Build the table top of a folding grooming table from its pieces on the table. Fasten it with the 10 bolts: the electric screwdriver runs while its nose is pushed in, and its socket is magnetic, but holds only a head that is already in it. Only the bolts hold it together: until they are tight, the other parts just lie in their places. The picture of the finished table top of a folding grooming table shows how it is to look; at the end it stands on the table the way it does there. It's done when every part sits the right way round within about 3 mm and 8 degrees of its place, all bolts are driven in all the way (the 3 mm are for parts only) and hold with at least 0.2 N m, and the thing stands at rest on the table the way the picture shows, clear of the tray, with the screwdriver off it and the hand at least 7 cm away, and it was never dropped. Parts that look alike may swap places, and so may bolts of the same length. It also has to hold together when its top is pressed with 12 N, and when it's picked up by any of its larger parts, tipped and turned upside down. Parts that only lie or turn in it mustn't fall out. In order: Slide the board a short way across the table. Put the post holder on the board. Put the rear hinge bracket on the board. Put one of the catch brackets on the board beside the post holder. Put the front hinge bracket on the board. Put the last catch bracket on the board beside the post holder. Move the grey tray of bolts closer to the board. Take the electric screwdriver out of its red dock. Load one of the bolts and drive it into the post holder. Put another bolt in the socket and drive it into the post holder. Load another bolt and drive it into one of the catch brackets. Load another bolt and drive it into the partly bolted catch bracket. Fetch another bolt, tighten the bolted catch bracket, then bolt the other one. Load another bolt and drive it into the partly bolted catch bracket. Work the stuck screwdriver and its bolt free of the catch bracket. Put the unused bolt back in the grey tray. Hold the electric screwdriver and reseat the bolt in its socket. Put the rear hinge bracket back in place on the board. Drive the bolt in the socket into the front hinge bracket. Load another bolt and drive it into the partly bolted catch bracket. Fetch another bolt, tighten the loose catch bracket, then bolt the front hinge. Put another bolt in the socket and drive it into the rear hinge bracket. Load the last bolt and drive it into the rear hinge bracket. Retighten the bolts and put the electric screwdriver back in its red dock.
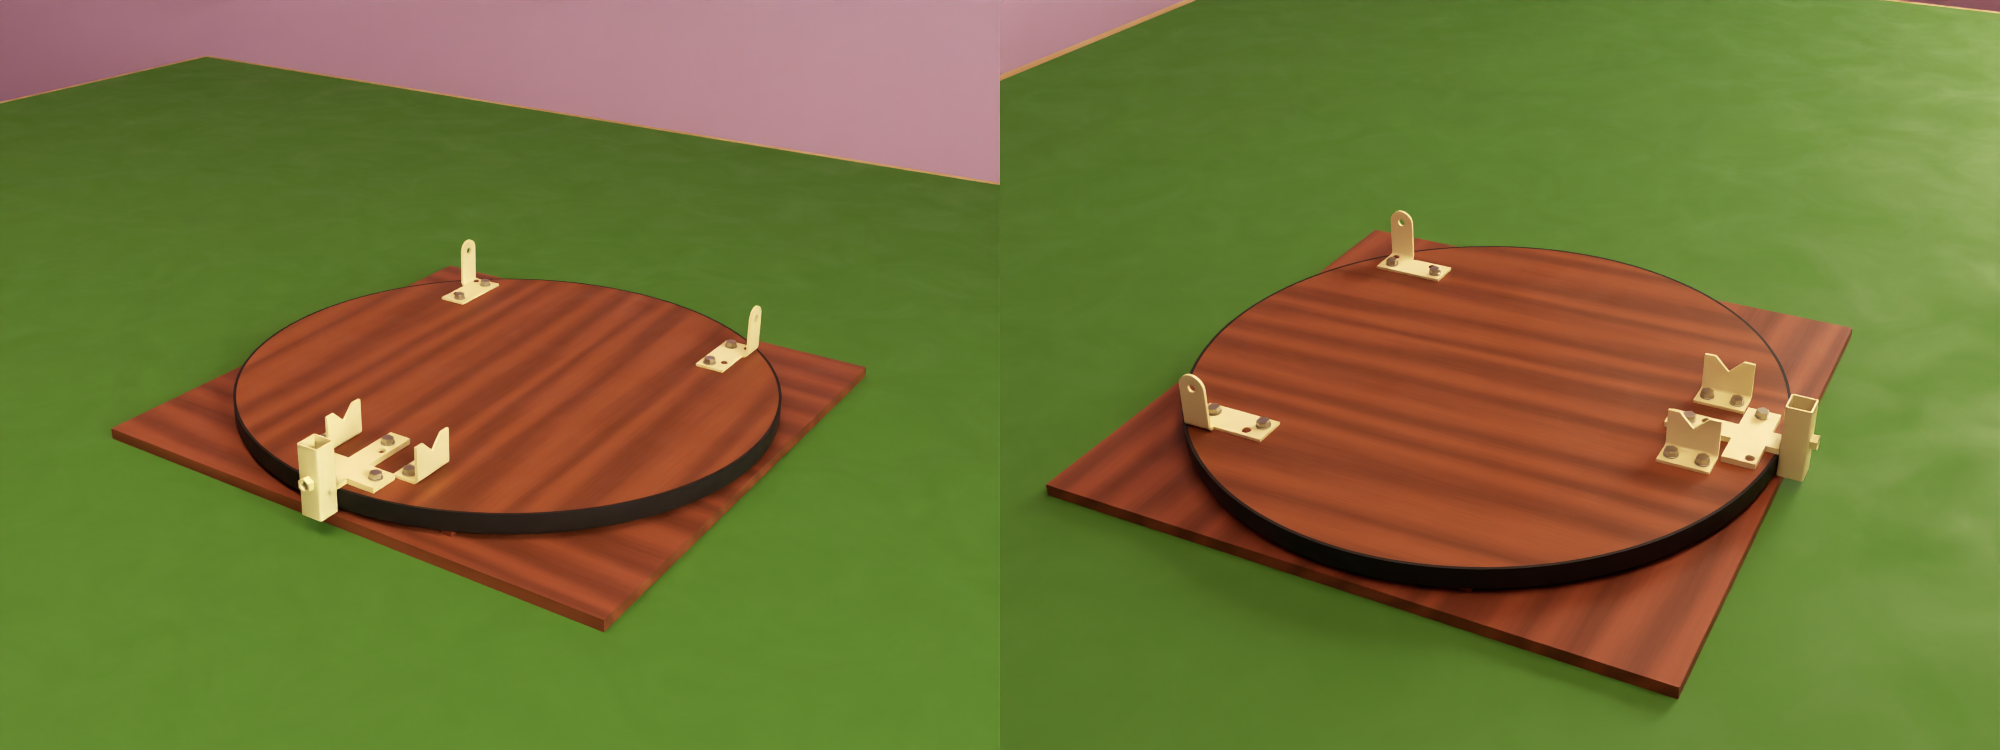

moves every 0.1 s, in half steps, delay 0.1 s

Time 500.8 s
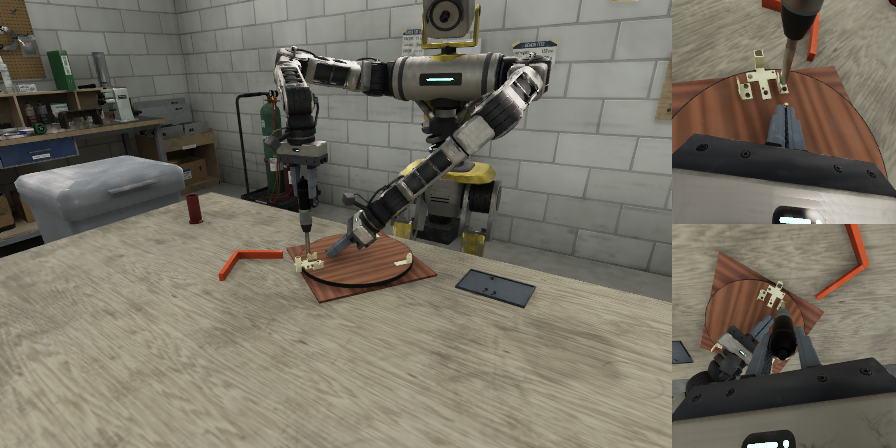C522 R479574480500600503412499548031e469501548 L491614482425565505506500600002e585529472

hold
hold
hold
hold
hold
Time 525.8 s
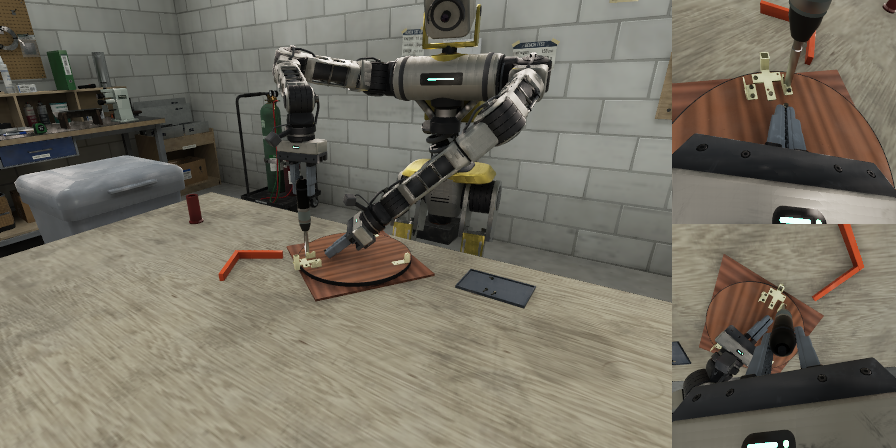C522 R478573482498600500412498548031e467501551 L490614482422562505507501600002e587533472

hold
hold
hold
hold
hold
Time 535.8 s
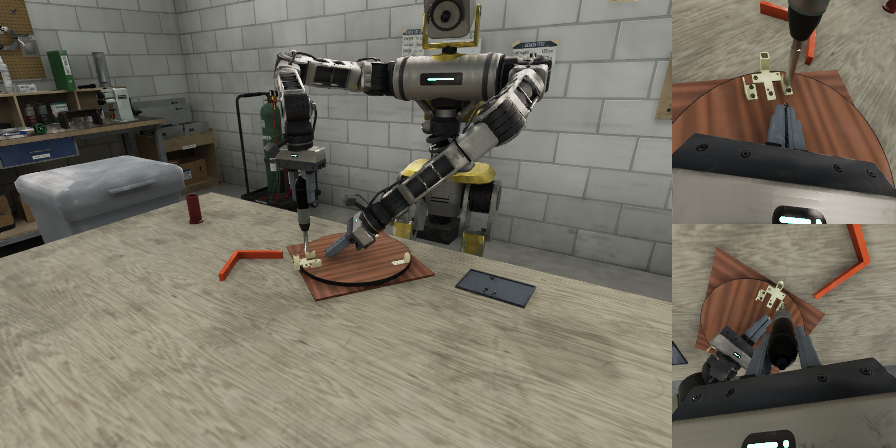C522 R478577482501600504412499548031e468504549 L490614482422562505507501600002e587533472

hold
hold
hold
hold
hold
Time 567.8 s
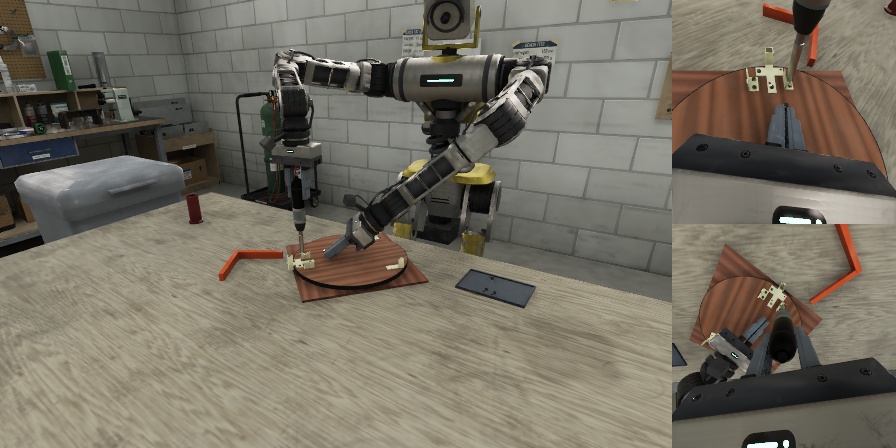C522 R475575482499600501412498547030e467503551 L490614481421562504506502600002e587534472

hold
hold
hold
hold
hold
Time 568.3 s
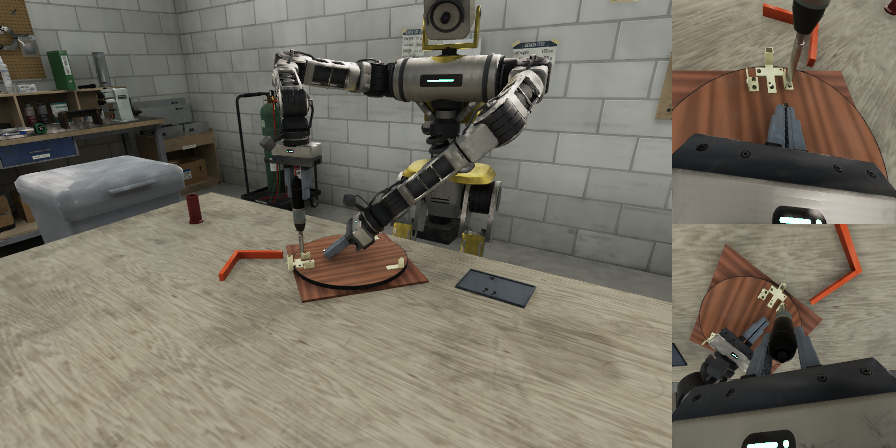C522 R475575482499600501411499546030e467503551 L490614481421562504506502600002e587534472

hold
hold
hold
hold
hold
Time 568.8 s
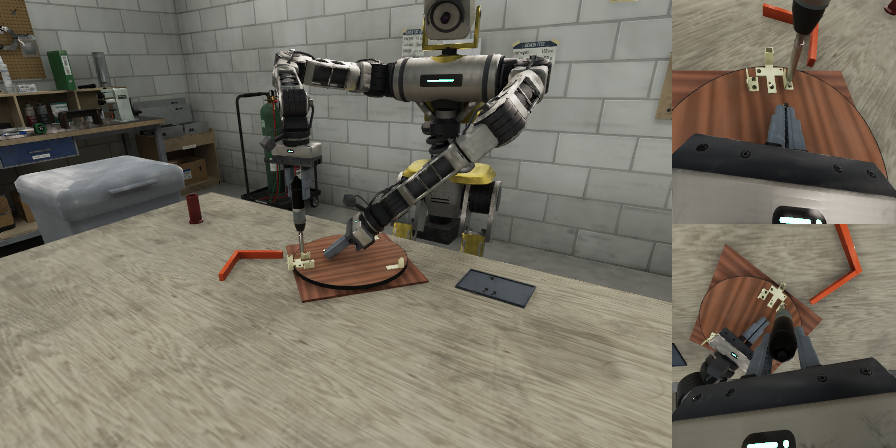C522 R475575482499600501412499547030e467503551 L490614481421562504506502600002e587534472

hold
R503508498495500496490
R502508496495500496490
R502508496496500498490
R502508496496500498490
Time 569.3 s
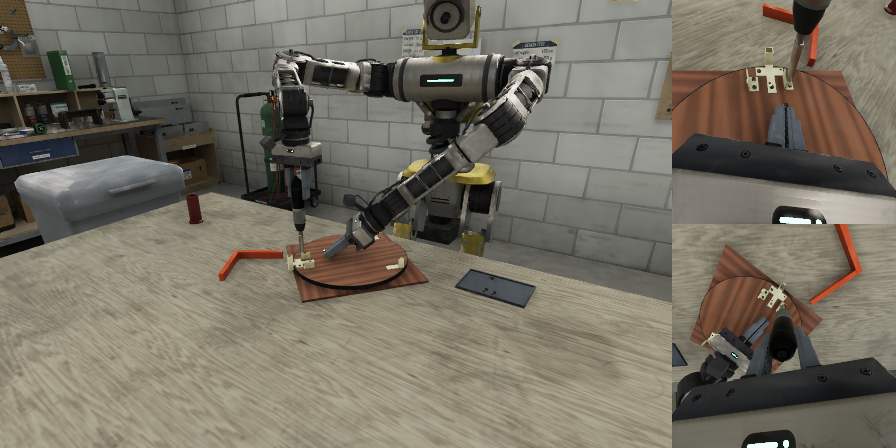C522 R475575483499600500412499547030e467503552 L490614481421562504506502600002e587534472

hold
hold
R500508497495500496490
R500508497495500496490
R502510496495500496490
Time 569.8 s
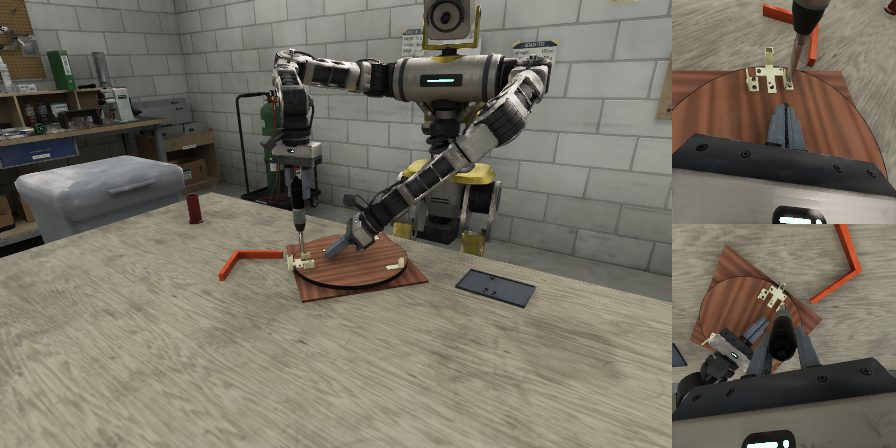C522 R475575482499600500412499547029e467503551 L490614481421562504506502600002e587534472

R502508496495498496490
R502508496495498496497
R501508494
R500508497
R500508497498500497496
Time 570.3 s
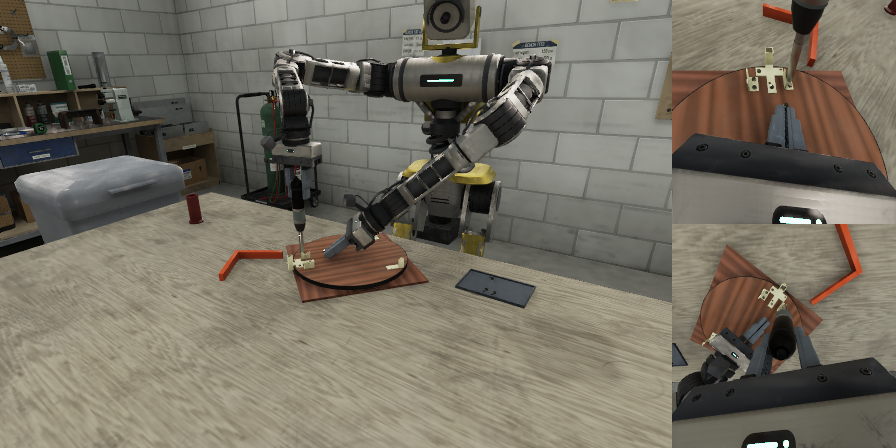C522 R475575482499600500411499547030e467503551 L490614481421562504506502600002e587534472

R500506497499500498509
R500504497500500497500
R499502498500500497509
R497502500502500499509
R498502497502500499500
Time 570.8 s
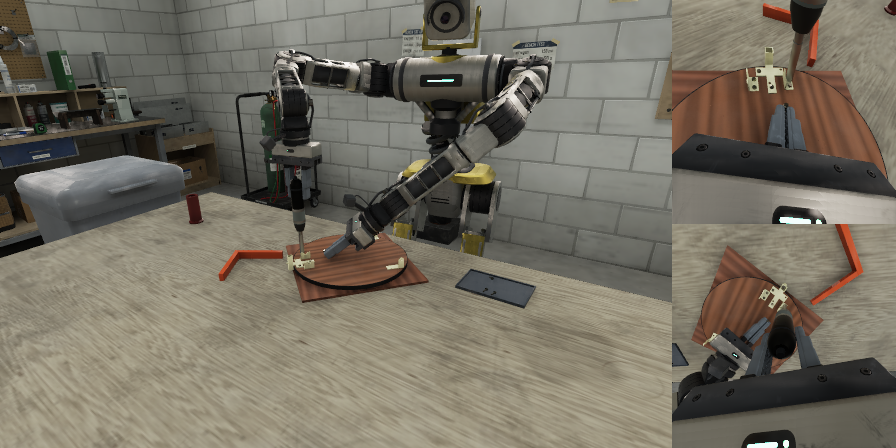C522 R475575482499600499412500547031e467503552 L490614481421562504506502600002e587534472

R496504495
R496508495502500499500
R495514494503500498500
R495516494
R495516494503500498500
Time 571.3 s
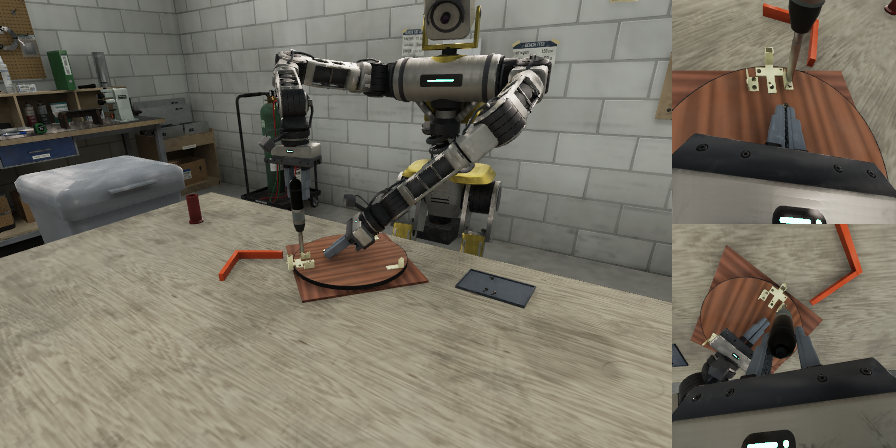C522 R475575482499600501412499547030e467504550 L490614481421562504506502600002e587534472

R495516494503500498500
R496516495
R496514498
R496514498
hold
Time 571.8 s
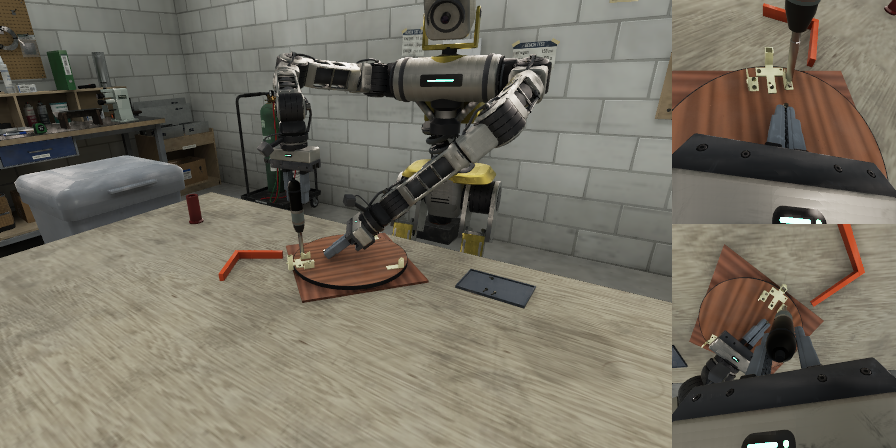C522 R474577481500600503412499547030e468505548 L490614481421562504506502600002e587534472

R498502497
hold
R498500497500500500500
hold
hold
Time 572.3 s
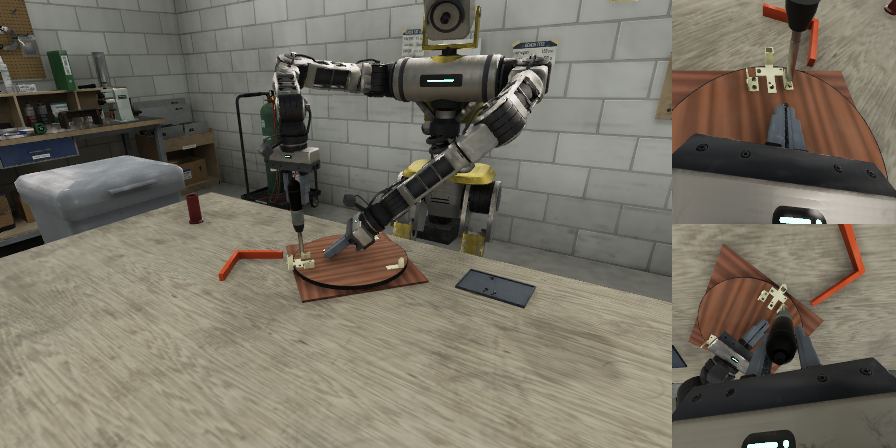C522 R474577481500600503412499547030e468505548 L490614481421562504506502600002e587534472

R498500497499500498490
hold
R498502497500500500500
hold
hold
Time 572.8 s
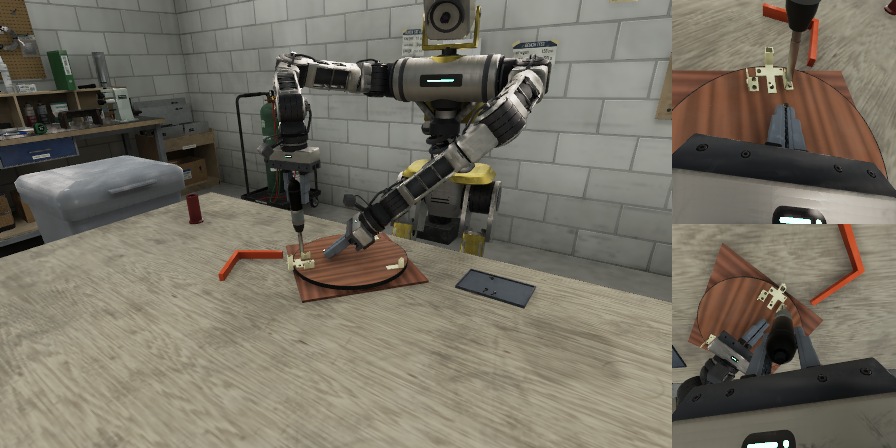C522 R474577481500600504412498547030e468505548 L490614481421562504506502600002e587534472

R496502495497500500490
R496502495497500500490
R496504495497500500470
R496502495
hold
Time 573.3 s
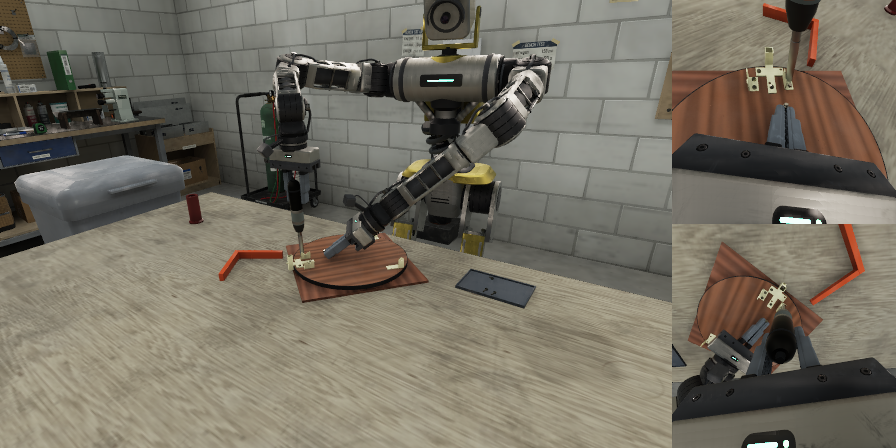C522 R474577481501600504412499547029e468505548 L490614481421562504506502600002e587534472

hold
hold
hold
hold
R496506495
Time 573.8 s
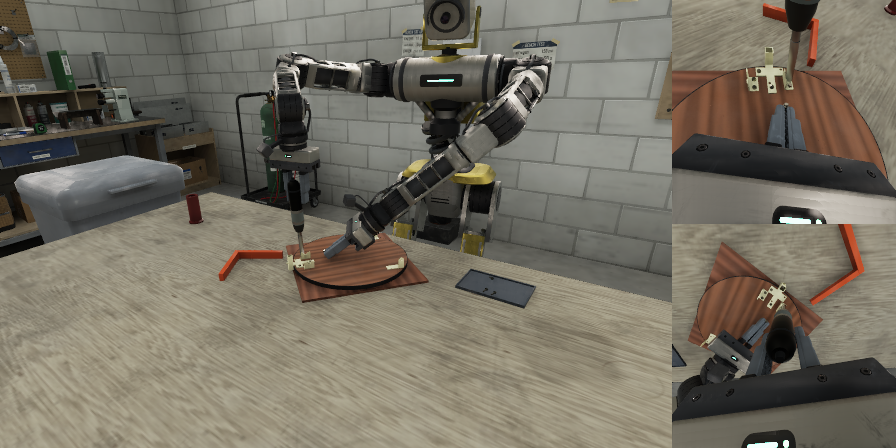C522 R474577481501600505412498547030e469505548 L490614481421562504506502600002e587534472

R496504495
hold
hold
R496506495
R496504495
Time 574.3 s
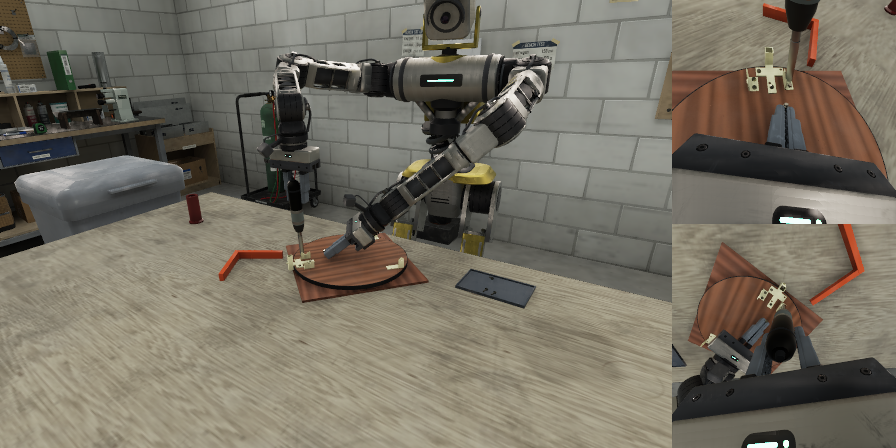C522 R474577481500600504412498547030e468505548 L490614481421562504506502600002e587534472

hold
hold
hold
hold
hold
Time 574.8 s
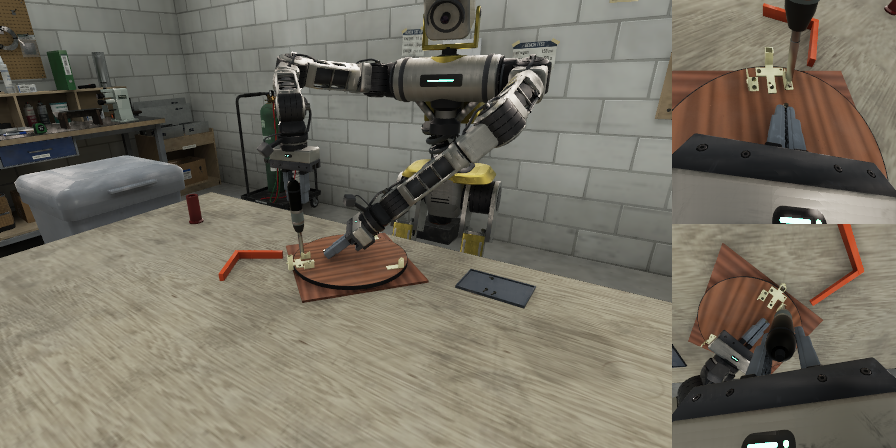C522 R474577481500600504412498547030e468505548 L490614481421562504506502600002e587534472

hold
hold
hold
hold
hold
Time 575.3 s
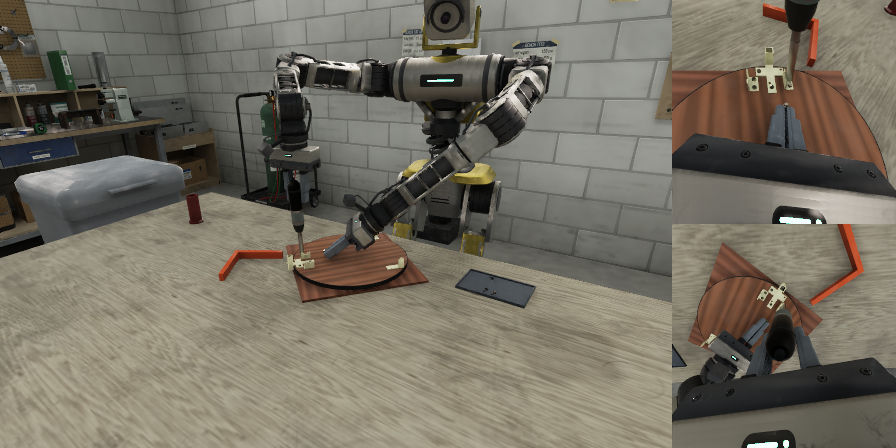C522 R474577481500600504412498547029e468505548 L490614481421562504506502600002e587534472

R496506495500506500500
R496506495498512501500
R496506495498520501500
R498506494500528503500
R499506491502534503500
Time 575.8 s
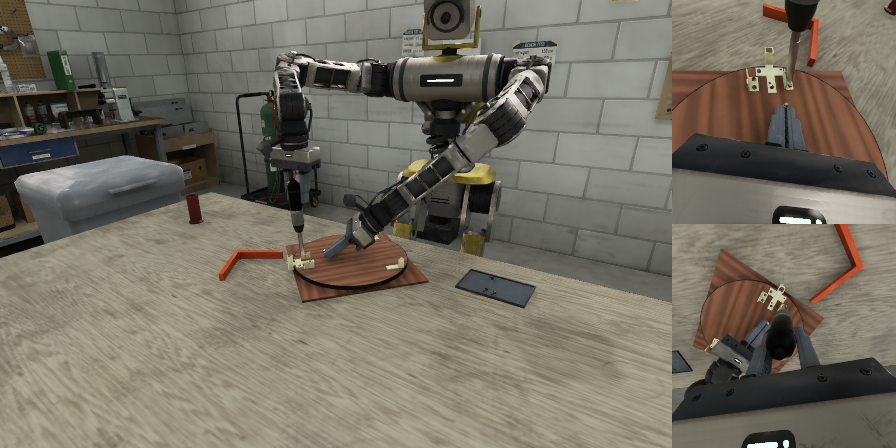C522 R474577481500600503416498554030e468505548 L490614481421562504506502600002e587534472

R499504491501536504500
R497506492498538504500
R497506492498538504500
R499506491499538506500
R499506491498538507500
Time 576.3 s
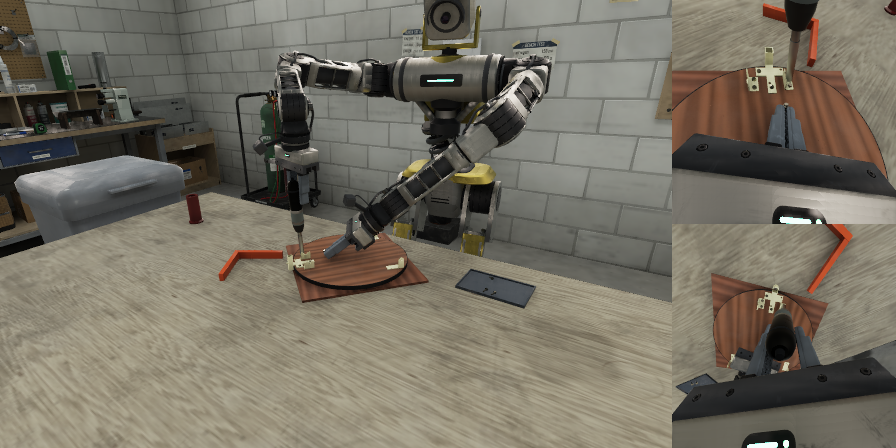C522 R475577480499600506438495578030e470504546 L490614481421562504506502600002e587534472

R497506492498538507500
R496506491499536506500
R496506491499534506500
R497504492499530506500e505490494
R496504495498522504500
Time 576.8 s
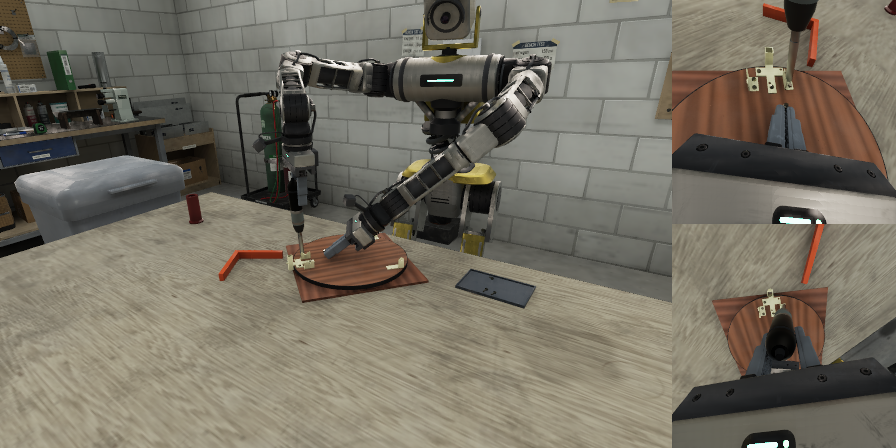C522 R476577479497600508468491594029e471504544 L490614481421562504506502600002e587534472

R496504495498514504500
hold
R494504495
hold
hold
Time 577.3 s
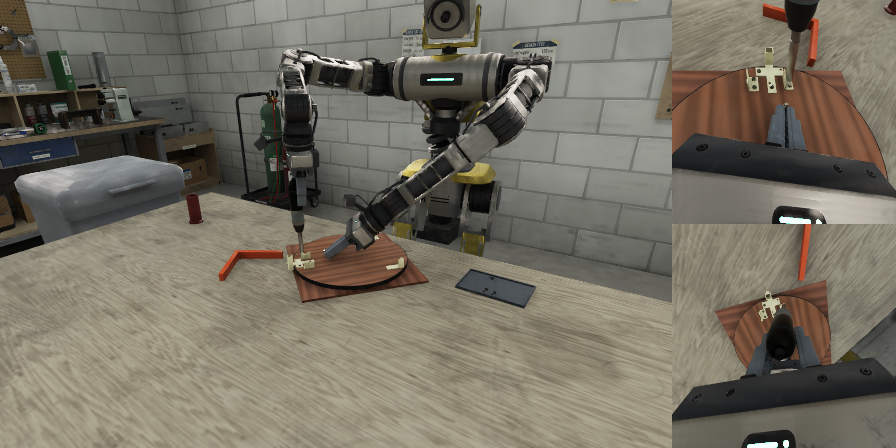C522 R476577479497600509479491597030e472503543 L490614481421562504506502600002e587534472

hold
hold
hold
hold
hold
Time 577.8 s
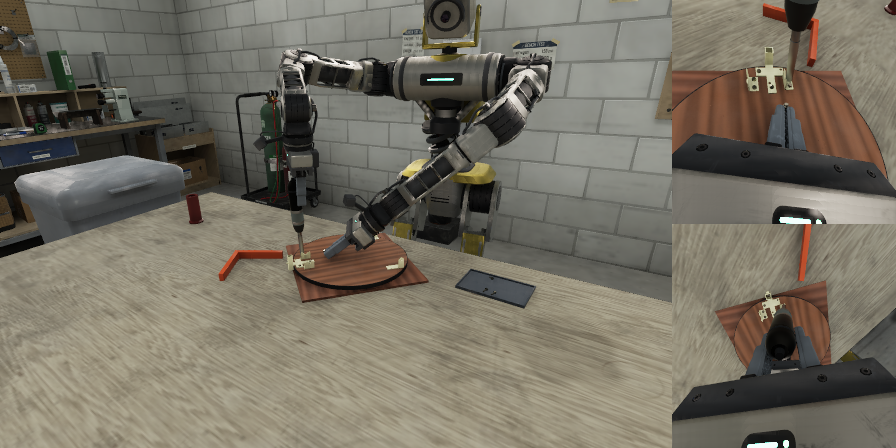C522 R476577479496600509479491597030e472503543 L490614481421562504506502600002e587534472

R494504495498500501500
hold
R496506495
hold
hold
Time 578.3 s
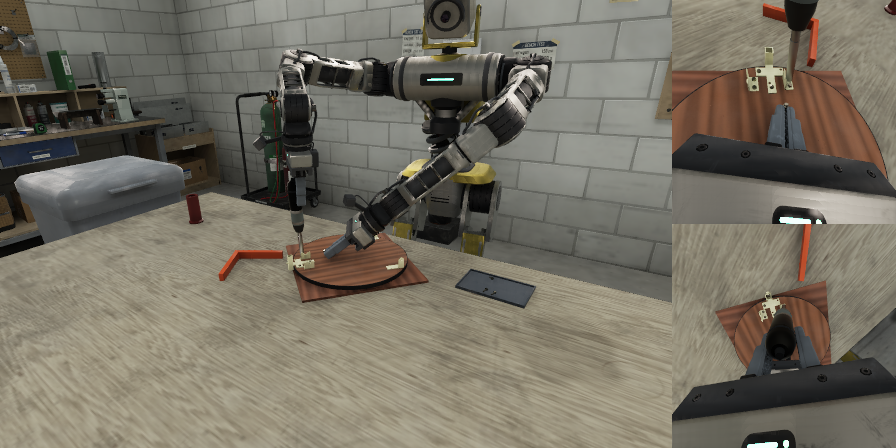C522 R476577479497600509479491597030e472503543 L490614481421562504506502600002e587534472

hold
hold
hold
hold
hold
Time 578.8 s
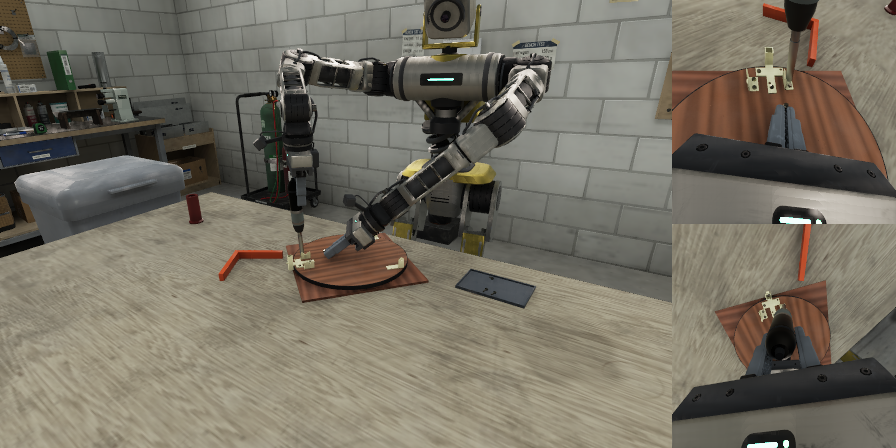C522 R476577479497600509479490597030e472503543 L490614481421562504506502600002e587534472

R495504496497498502500
R495504496497492500500
R493504498497486500500
R493504498497478500500
R493504498496472498500
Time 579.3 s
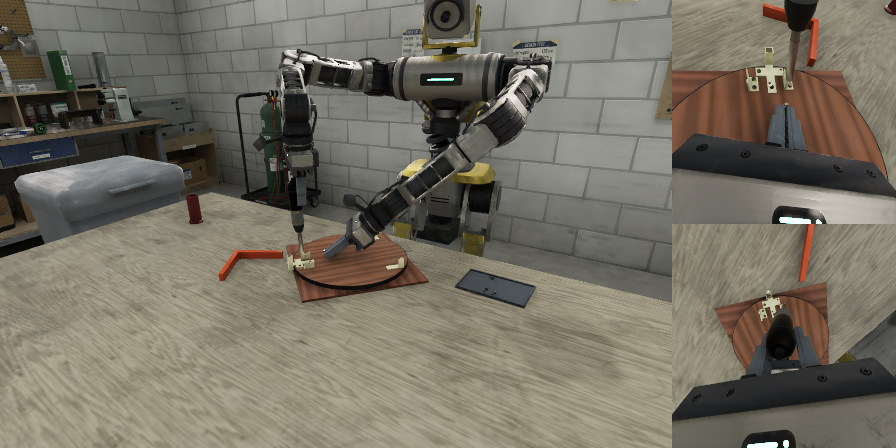C522 R476576479497600508474491596030e472503543 L490614481421562504506502600002e587534472

R492506496496468498500
R492506496496466498500
R492506496496466498500
R492506496495466496500 L509542509
R490506497495464496500
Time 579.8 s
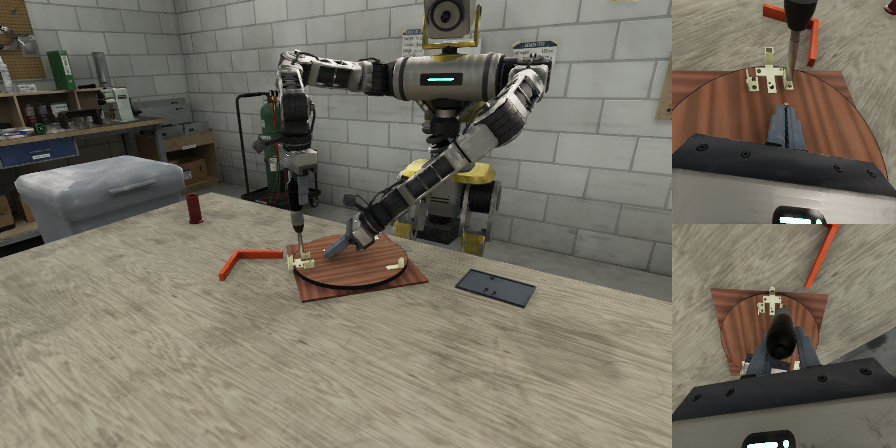C522 R475576480498600507448493585029e471504545 L490614481421562504506502600002e587534472

R492506496496464498500
R492506496494464499500
R492506493496464498500
R491506494495466496500
R491506494493466498500
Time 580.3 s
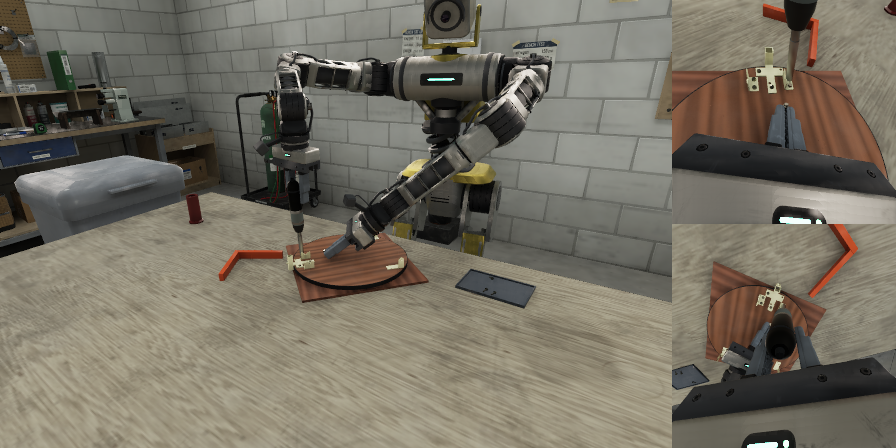C522 R475576480500600506423496564030e469505547 L490614481421561504506502600002e587534472

R491506494492466496500
R492506493492466496500
R494506495495466496500
R494506495495464496500
R494506495494464495500e496498508
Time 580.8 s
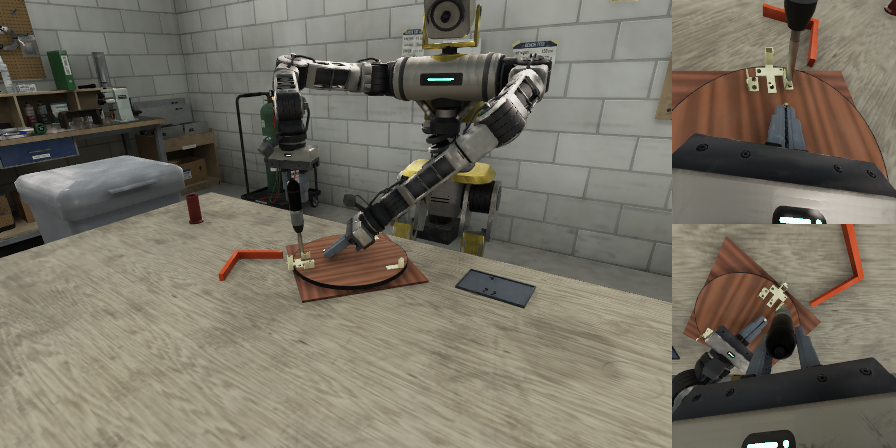C522 R474576481501600505407500537029e468506548 L490614481421561504506502600002e587534472

R494506495494466495500
R496506495495470496500
R496506495495478496500
R496506495495484496500
hold
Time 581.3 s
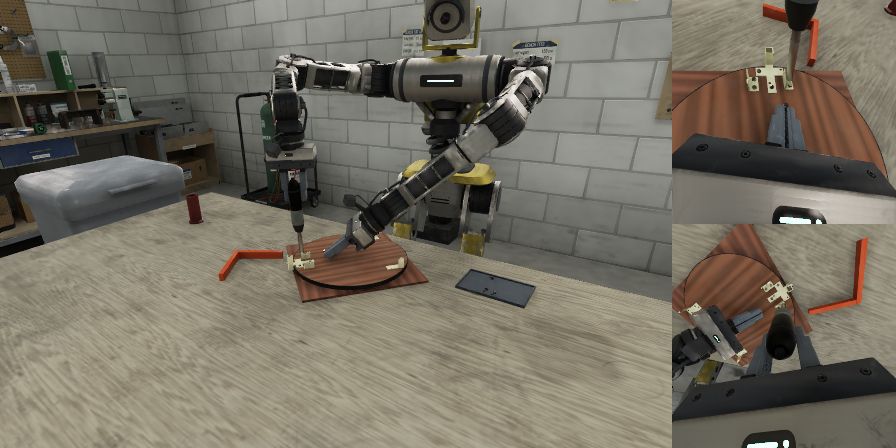C522 R473576481503600505400502509030e468506549 L490614481421561504506502600002e587534472

R498506494498496497500
hold
hold
hold
hold
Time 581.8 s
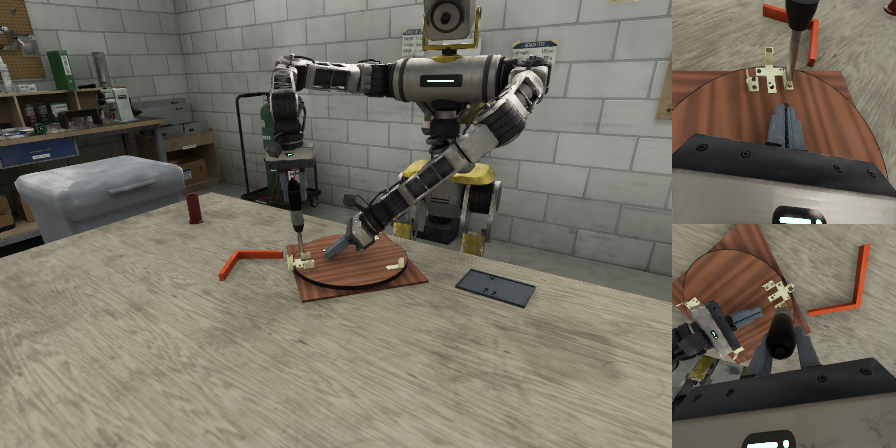C522 R473576482504600504400503505030e468506549 L490614481421561504506502600002e587534472

hold
hold
R498506494
hold
hold
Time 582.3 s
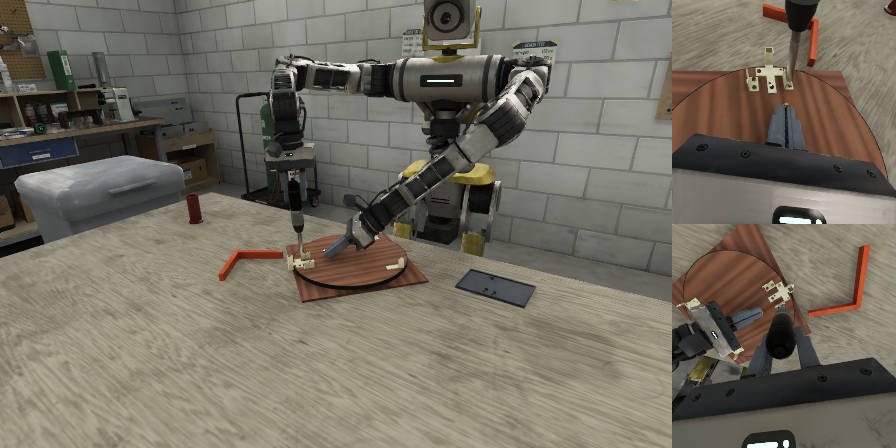C522 R473576482504600504400503505030e467506549 L490614481421561504506502600002e587534472

hold
hold
hold
hold
hold
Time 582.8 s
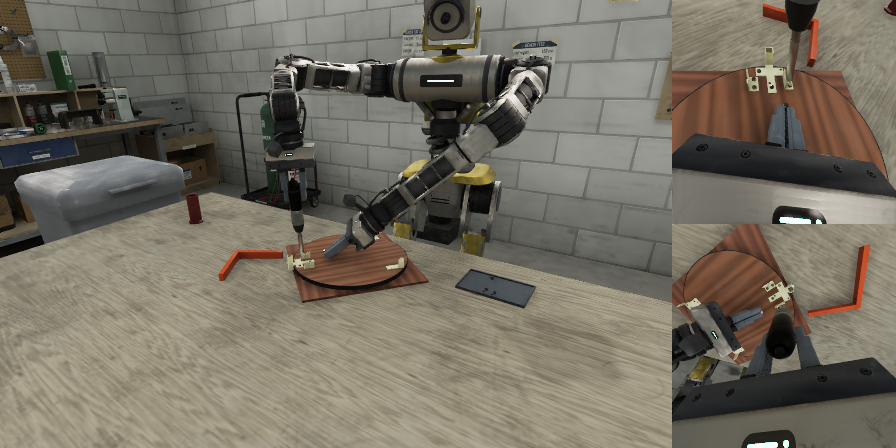C522 R473576482504600503400503505030e467506550 L490614481421561504506502600002e587534472

hold
hold
hold
hold
hold
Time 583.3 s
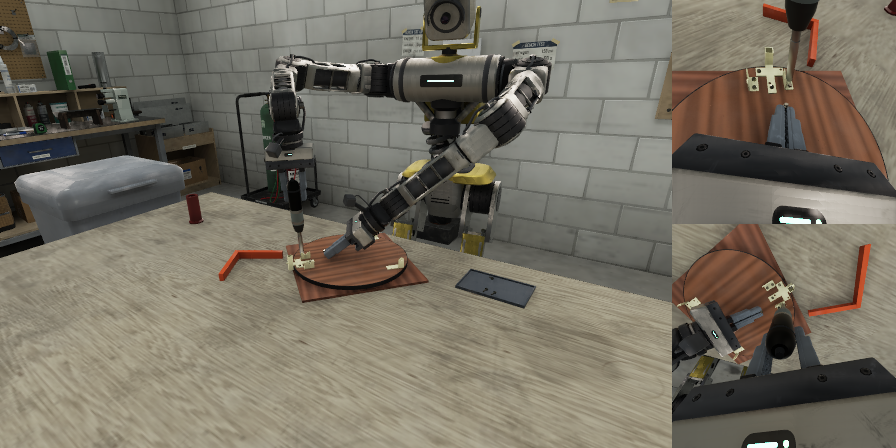C522 R473576481504600504400504505030e468506549 L490614481421561504506502600002e587534472

hold
hold
hold
hold
hold
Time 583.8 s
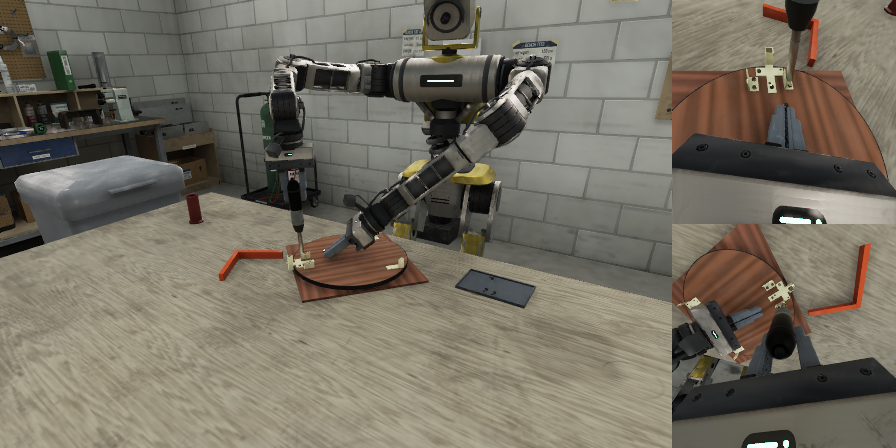C522 R473576482504600504400504505030e468506549 L490614481421561504506502600002e587534472

hold
hold
hold
hold
hold
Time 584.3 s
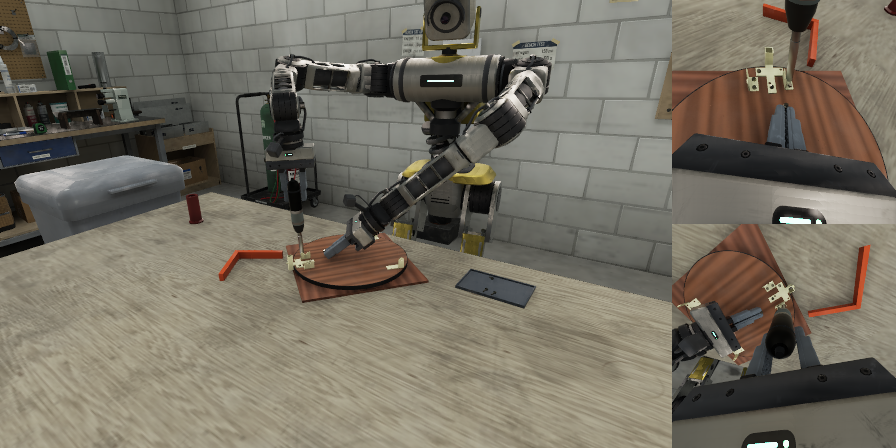C522 R473576482504600503400503505030e467506550 L490614481421561504506502600002e587534472

hold
hold
hold
hold
hold
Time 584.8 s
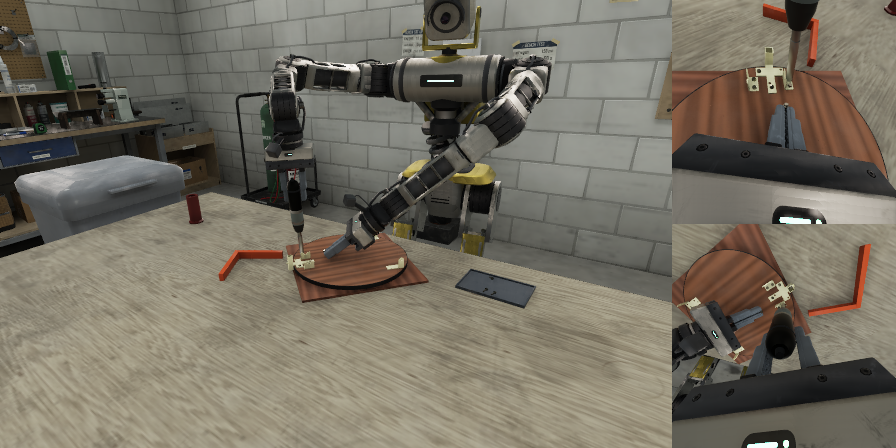C522 R473576481504600504400504505030e468506549 L490614481421561504506502600002e587534472

hold
hold
hold
hold
hold
